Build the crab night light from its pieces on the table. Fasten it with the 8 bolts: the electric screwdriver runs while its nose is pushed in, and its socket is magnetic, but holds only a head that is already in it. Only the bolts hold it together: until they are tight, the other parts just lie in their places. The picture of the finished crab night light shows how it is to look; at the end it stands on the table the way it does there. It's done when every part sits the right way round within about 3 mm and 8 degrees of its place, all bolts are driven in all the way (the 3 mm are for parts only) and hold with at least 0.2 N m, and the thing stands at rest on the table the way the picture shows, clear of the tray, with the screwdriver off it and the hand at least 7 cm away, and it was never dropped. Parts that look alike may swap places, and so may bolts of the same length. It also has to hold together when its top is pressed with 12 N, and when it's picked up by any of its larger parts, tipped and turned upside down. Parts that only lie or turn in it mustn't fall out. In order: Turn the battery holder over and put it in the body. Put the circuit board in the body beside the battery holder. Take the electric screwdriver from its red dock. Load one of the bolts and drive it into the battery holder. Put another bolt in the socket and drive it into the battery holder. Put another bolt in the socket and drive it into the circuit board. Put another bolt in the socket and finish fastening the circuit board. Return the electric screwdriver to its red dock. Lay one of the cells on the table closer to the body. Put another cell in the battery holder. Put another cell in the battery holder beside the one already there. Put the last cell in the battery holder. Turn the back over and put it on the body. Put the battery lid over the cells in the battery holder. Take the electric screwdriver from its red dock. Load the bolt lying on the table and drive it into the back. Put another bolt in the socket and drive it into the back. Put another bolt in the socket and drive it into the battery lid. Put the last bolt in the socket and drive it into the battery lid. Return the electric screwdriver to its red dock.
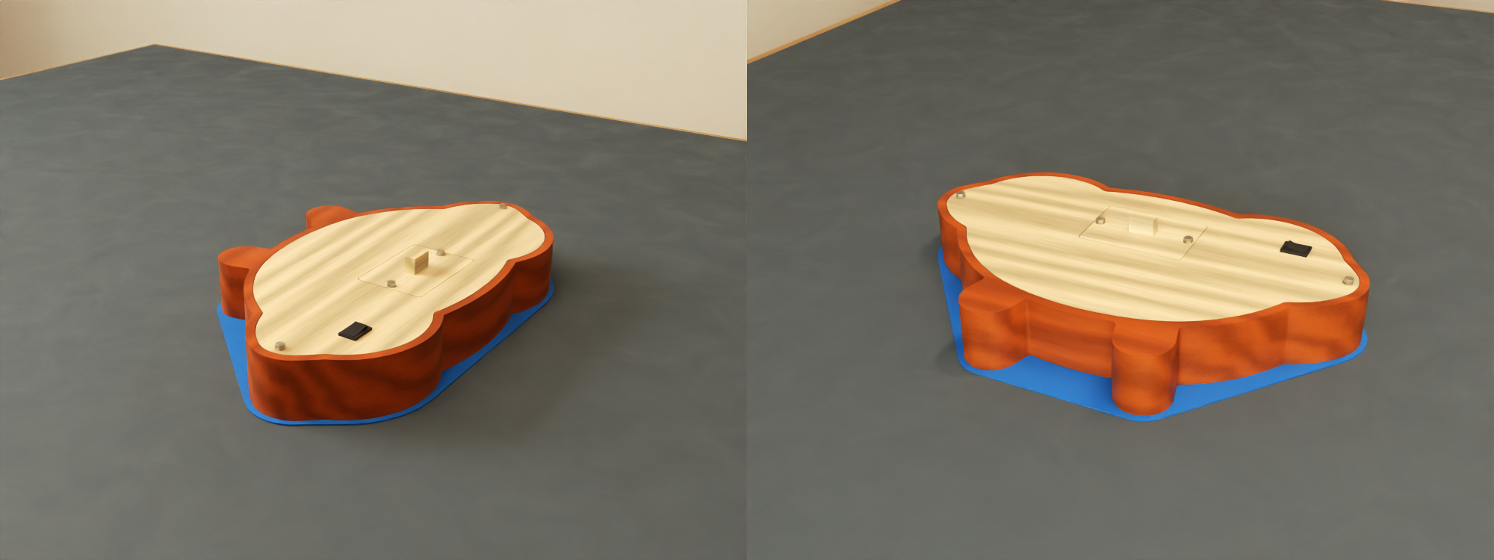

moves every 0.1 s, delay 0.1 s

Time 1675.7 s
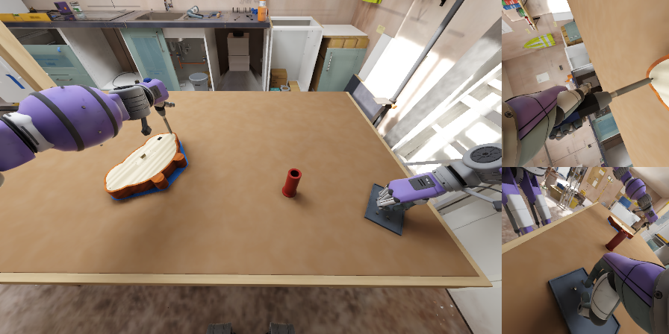C550 R601617309500600500400500502003t517534606i518560608m507544574r490540566e622540244 L408575396428533560435497424000t563403579i521467579m505470567r489471559e399540282 E500550

R500500500499495500500
hold
hold
hold
hold
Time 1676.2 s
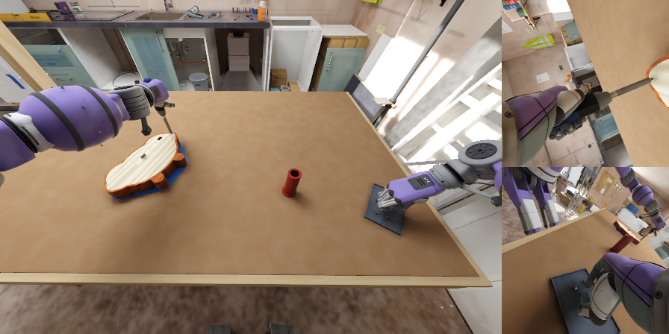C550 R601617309500600500400500495003t517534606i518560608m507544574r490540566e621541247 L408575396428533560435497424000t563403579i521467579m505470567r489471559e399540282 E500550

hold
hold
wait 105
R499501497501498500500
R498503493501496500500
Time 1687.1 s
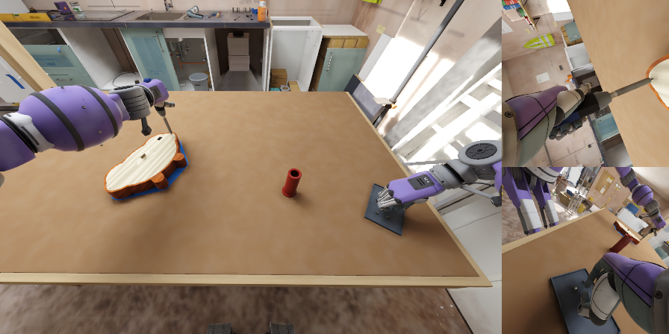C550 R601617309500600500400500495003t517534606i518560608m507544574r490540566e621541247 L408575396428533560435497424000t563403579i521467579m505470567r489471559e399540282 E500550

R497505490500495500500
R497505489500495500500
R498506492500496500500
R499507496
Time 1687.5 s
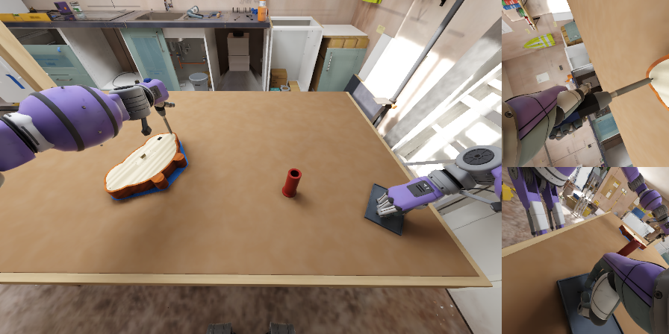C550 R600619305500600500401500488003t517534606i518560608m507544574r490540566e622541245 L408575396428533560435497424000t563403579i521467579m505470567r489471559e399540282 E500550

R499507498500499500500
R500506499
R500505500
R500502500
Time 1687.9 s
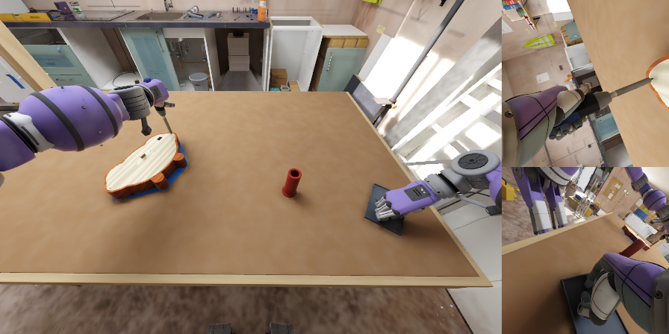C550 R600621304500600500401500486003t517534606i518560608m507544574r490540566e622542245 L408575396428533560435497424000t563403579i521467579m505470567r489471559e399540282 E500550

hold
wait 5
Rt500504500i500496500
Ri500495500
Rt500504500
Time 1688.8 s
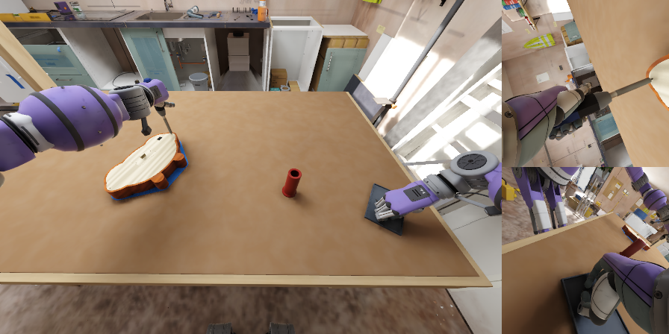C550 R600622304500600500401500486000t517536606i518558608m507544574r490540566e622542245 L408575396428533560435497424000t563403579i521467579m505470567r489471559e399540282 E500550

Ri501495500
Ri501495500
Rt500501500
Rt500503500
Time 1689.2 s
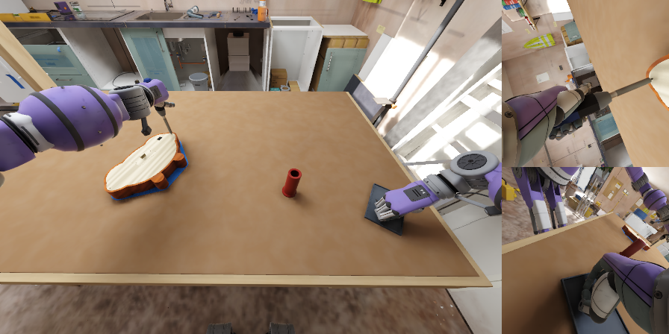C550 R600622304500600500401500486000t517538606i519552608m507544574r490540566e622542245 L408575396428533560435497424000t563403579i521467579m505470567r489471559e399540282 E500550

Rt500504500
Rt500501499i500498498
Ri500497497m500500497r500501498
Rt501501498r500500497
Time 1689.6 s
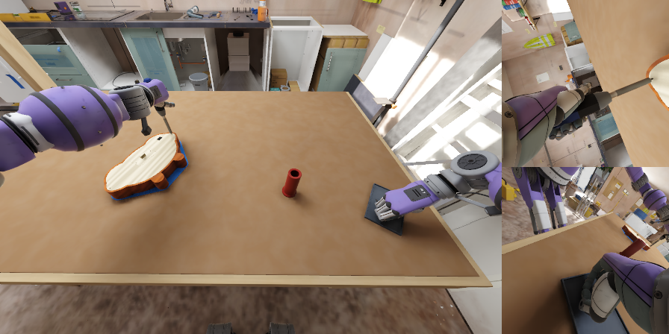C550 R600622304500600500401500486000t517539607i519552608m507544574r490540565e622542245 L408575396428533560435497424000t563403579i521467579m505470567r489471559e399540282 E500550

Ri501497498m500500497
Rm500500497r500500497
Rm500500497
Rt500502499i500497499m500500497r500501498
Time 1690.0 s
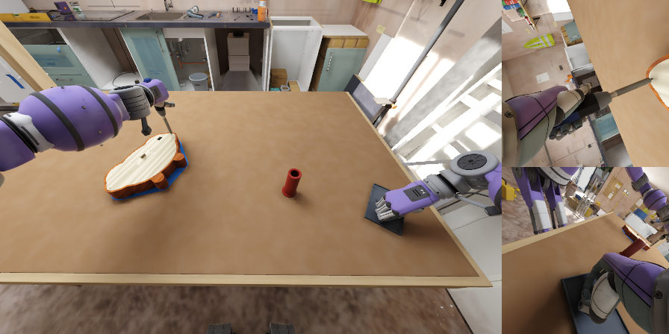C550 R600622304500600500401500486000t518539606i520551608m507544570r490540562e622542245 L408575396428533560435497424000t563403579i521467579m505470567r489471559e399540282 E500550

hold
Rr500501499
R500499500
R500498500
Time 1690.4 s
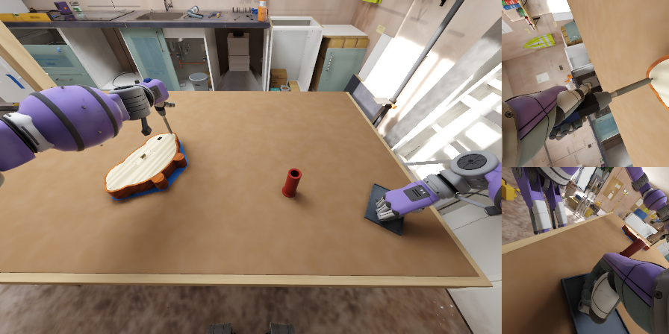C550 R600622304500600500401500486000t518538606i519551608m507544568r490541560e622542245 L408575396428533560435497424000t563403579i521467579m505470567r489471559e399540282 E500550

R501497500
R501497500
R500497500
R500496500
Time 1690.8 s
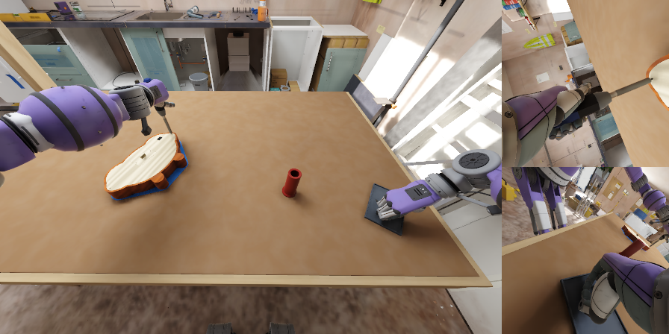C550 R600621304500600500401500486000t518538606i519551608m507544567r490541560e622542245 L408575396428533560435497424000t563403579i521467579m505470567r489471559e399540282 E500550

hold
hold
hold
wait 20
R500497500t500507496i501494496 L500500500
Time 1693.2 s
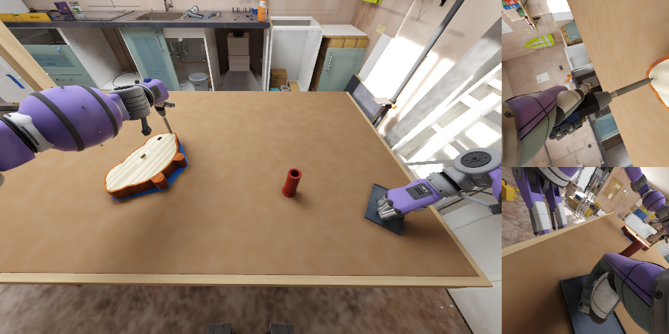C550 R600620304500600500401500486000t518538606i519551608m507544567r490541560e622541245 L408575396428533560435497424000t563403579i521467579m505470567r489471559e399540282 E500550

R499493500t501512493i502489493m500500499r500500499 L500502500
R497488500t501515491i503486490m500500498r500501498 L501503500
R493486502t502515491m500500497r500501497 L500503500
R487482504 L500503500
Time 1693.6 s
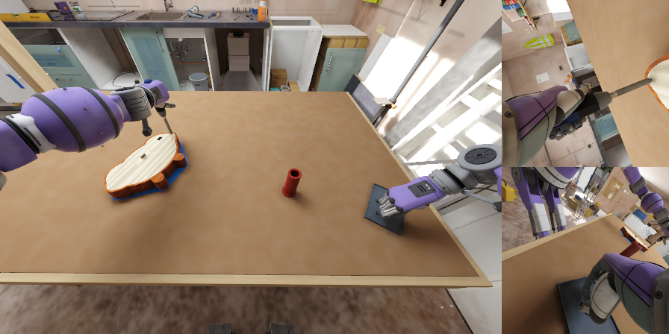C550 R599617304500600501401500486000t517539606i519551608m507544567r490542559e622540244 L408576396428533560435497424000t563403579i521467579m505470567r489471559e400540282 E500550

R480476506t502516490m500501498r500501498 L500505500i500499493
R474470507501499500500m500501498 L500506500r500498496
R470467507502497501500 L500506500
R468465507504496502500 L500506500m500498494
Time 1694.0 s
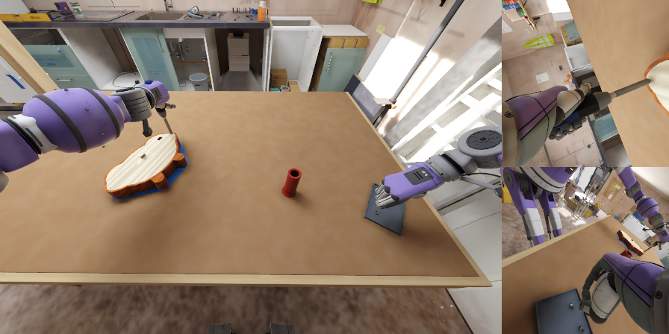C550 R590605307500600502401501485000t517539606i519551608m507545563r490543556e623538244 L408577396428534560435497424000t563403579i521467578m505470567r489471559e400541282 E500550

R467465507505495502500t502515490 Li501499493r500498496
R468466507506495502500
R468466507506494503500 L500505500
R468468507506494503500e497495510
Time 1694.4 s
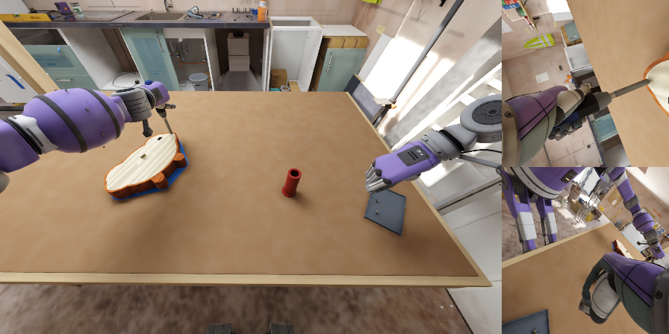C550 R577591310498600509402500479000t517539606i519551608m507545563r490543556e623536245 L408577397428534560435497424000t563403579i521467578m505471566r489472558e400541282 E500550

R466471508506495502500 Lr500498496
R463479509506495502500 L500505500501500500500
R459488509506494502500 Lm500497494
R457495509506494503500 L500505500i500499493
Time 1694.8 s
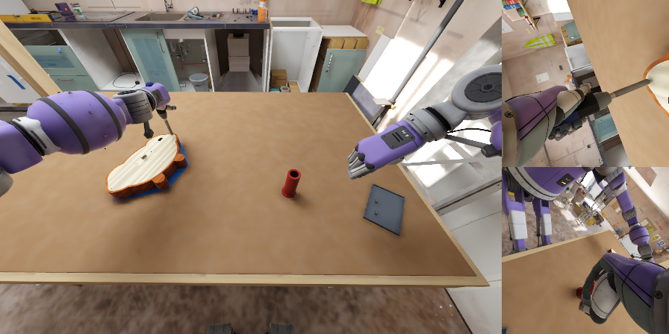C550 R564576313493598519405499470000t517539606i519551608m507545563r490543556e625533250 L413574396428534561435498424000t563403579i521468578m505471566r489472558e404538282 E500550

R456500509506495503500 L500505500
R455502509507495502500e487508525
R456501509507494502500 L500505500i501499493m500497494
R456500509506494502500 Lr499498496
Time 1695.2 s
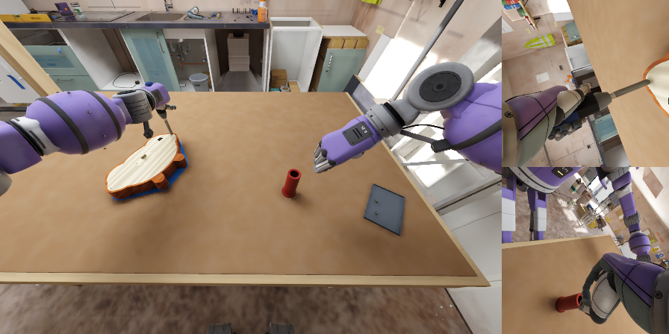C550 R540579318489596527408500462000t517539606i519551608m507545563r490543556e616540261 L408578397428534560435498424000t563403579i521468577m505471565r489472558e400541282 E500550

R454500510506495502500
R454500510507495503500e478506527 L499505500
R454499510507494503500 L499506500m500497494
R453499510508493502500
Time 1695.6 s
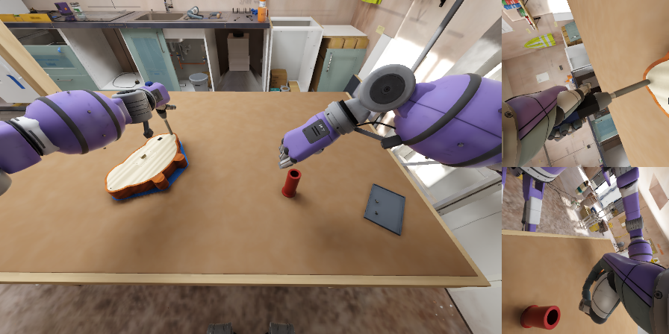C550 R520579322483592535411501454000t517539606i519551608m507545563r490543556e607544273 L408578397428534560435498424000t563403579i521468577m505471565r489472557e400541282 E500550

R453500510509493503500
R455500510509492503500
R460500509508493503500e474503520 L500505499
R468500507507494502500
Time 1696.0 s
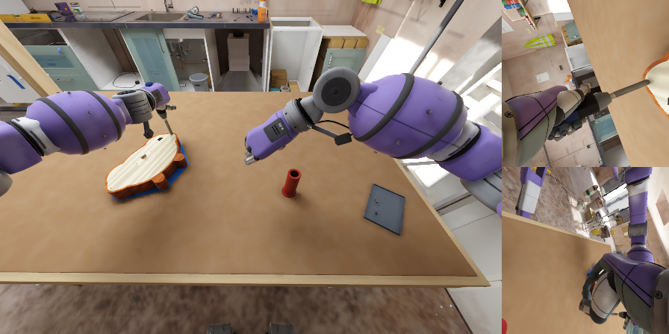C550 R500578326475587543417504444000t517539606i519551608m507545563r490543556e594547284 L408578397428535560435498424000t563403579i521468577m505471565r489472557e400542283 E500550

R478500505505496502500 L500505500r500497496
R487500503503498501500
hold
hold
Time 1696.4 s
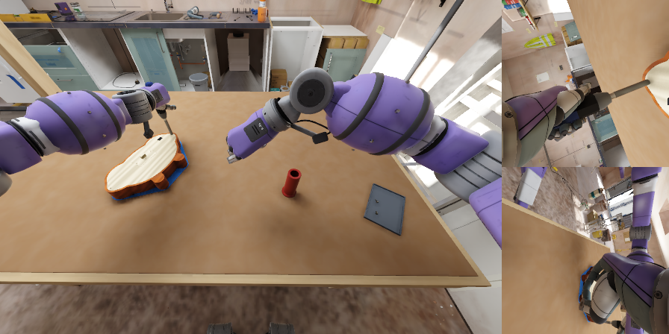C550 R492578328471583547420506441000t517539606i519551608m507545563r490543556e587548289 L408578397428534560435498424000t563403579i521468577m505471565r489472557e400542282 E500550

hold
L500506500
hold
hold
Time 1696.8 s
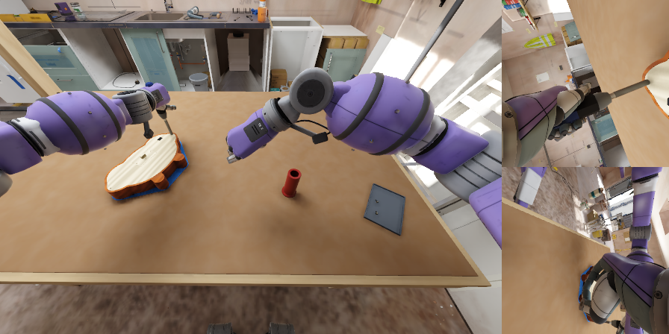C550 R492578328471583547420506441000t517539606i519551608m507545563r490543556e587548289 L408578397428534560435498424000t563403579i521468577m505471565r489472557e400542282 E500550

L499505500
hold
hold
L500505500
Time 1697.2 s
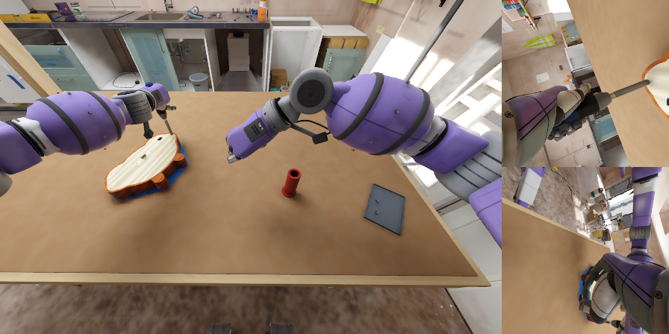C550 R492578328471583547420506441000t517539606i519551608m507545563r490543556e587548289 L408578397428534560435498424000t563403579i521468577m505471565r489472557e400542282 E500550

hold
hold
Li501499493m500497495r500497496
hold
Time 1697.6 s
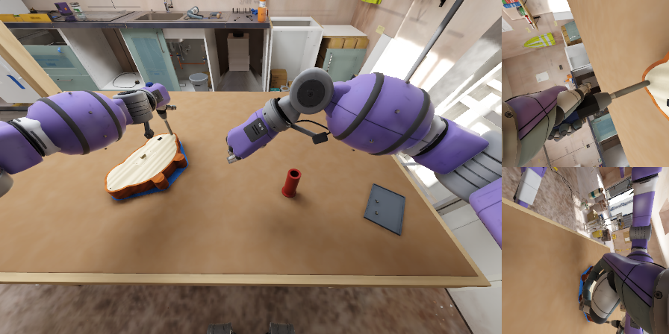C550 R492578328471583547420506441000t517539606i519551608m507545563r490543556e587548289 L408578397428535560435498424000t562402579i521469577m505472564r489473556e400542283 E500550

hold
Rt503515490
hold
hold
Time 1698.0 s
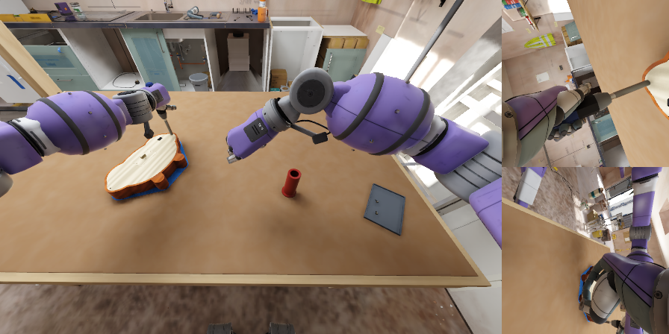C550 R492578328471583547420506441000t517539606i519551608m507545563r490543556e587548289 L408578397428535560435498424000t562402579i521470576m505472563r489473556e400542282 E500550

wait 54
L500503500
L500496500
L501489499
L503483498i500499492
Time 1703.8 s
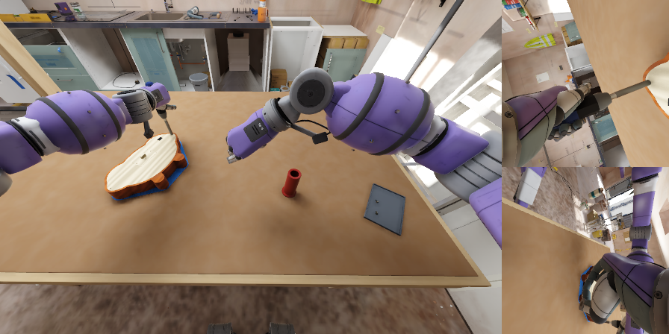C550 R492578328471583547420506441000t517539606i519551608m507545563r490543556e587548289 L409578397428535560435498424000t562402579i521470576m505472563r489473556e400541282 E500550

L508476497500501500500
L515477494499503498500e495484498
L522480491497506495500
L528485488496509491500
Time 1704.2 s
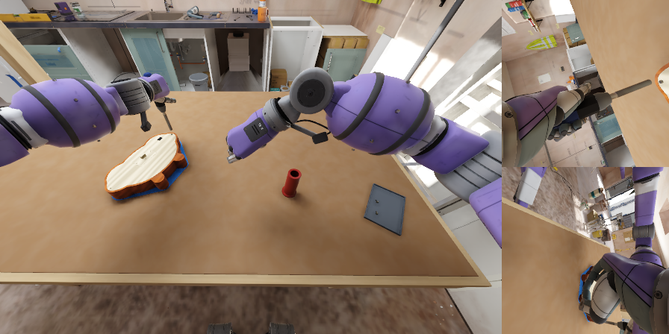C550 R492578328471583547420506441000t517539606i519551608m507545563r490543556e587548289 L412570395429535562434498425000t563402579i521470576m505472563r489473556e398537282 E500550

L532490486495511489500
L533491486494512488500
L533491486494512488500
L532491487494513488500
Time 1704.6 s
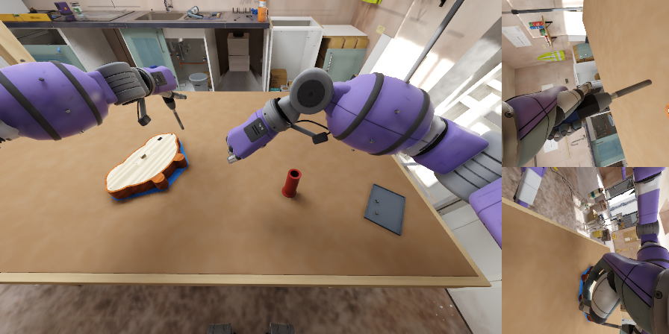C550 R492578328471583547420506441000t517539606i519551608m507545563r490543556e587548289 L424565390443546568424503435000t563402579i521470576m505472563r489473556e395532279 E500550

L532491488494513488500e497486497
Rt503516490 L532492488495512488500
L534492488494512488500
L533494488494513488500
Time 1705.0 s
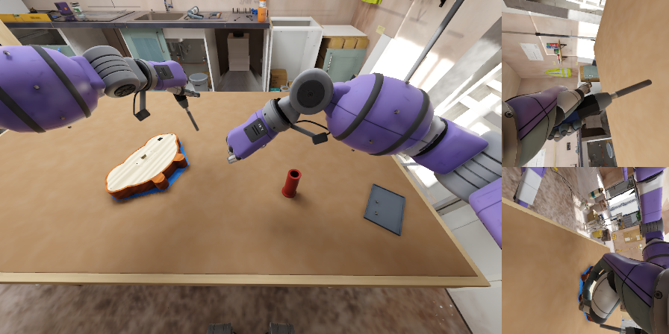C550 R492578328471583547420506441000t517539606i519551608m507545563r490543556e587548289 L441562385468561573414514451000t563402579i521470576m505472563r489473556e393528277 E500550

L533493488494513488500
L531494488494512488500
L531493489494512488500
L531493489494512489500
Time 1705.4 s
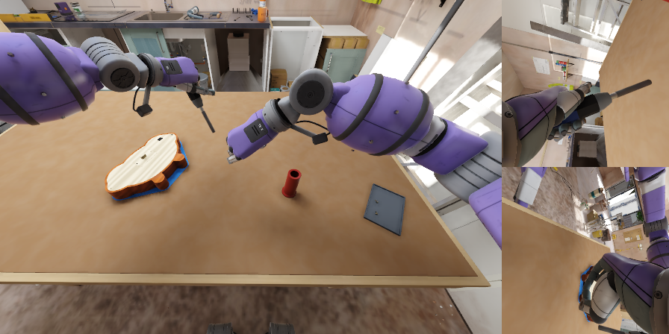C550 R492578328471583547420506441000t517539606i519551608m507545563r490543556e587548289 L456560379493570571410525466000t563403579i521470576m505472563r489473556e394524278 E500550

L532492489495513489500
L532493489495513488500
L528494490495511489500
L522497490496509492500e506511505
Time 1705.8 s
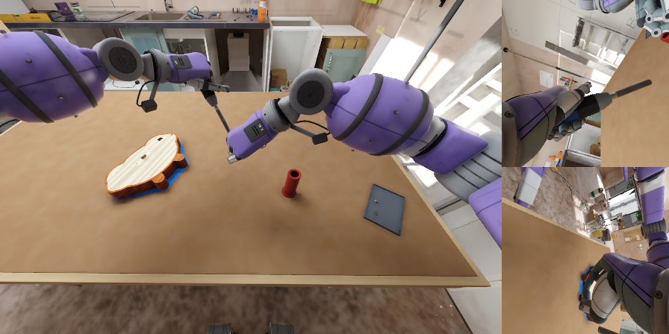C550 R492578328471583547420506441000t517539606i519551608m507545563r490543556e587548289 L471557374518574565410538480000t563403579i521470576m505472563r489473556e396528281 E500550

L518501490497506494500
L513505490498503497500
L511509490
L508509491499501499500
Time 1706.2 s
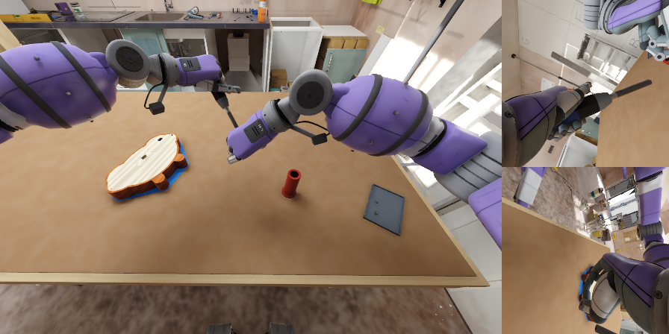C550 R496575327472583547419506441000t517539606i519551608m507545563r490543556e591544288 L483554369530575559412546488000t563403579i520470576m505472563r489473556e402529282 E500550

L506508493
L503504496
hold
hold
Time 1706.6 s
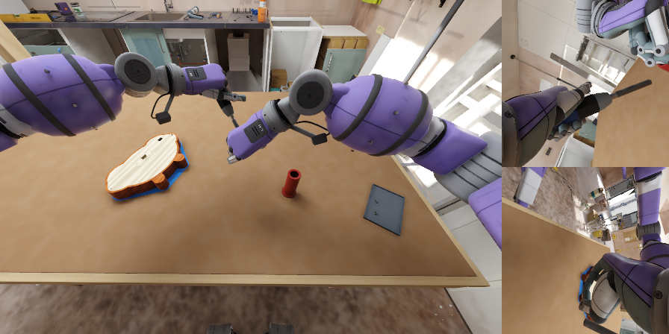C550 R496575327472583547419506441000t517539606i519551608m507545563r490543556e591544288 L486558367531575559412546488000t563403579i520470576m505472563r489473556e402530281 E500550

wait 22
Rt504516490
hold
hold
hold
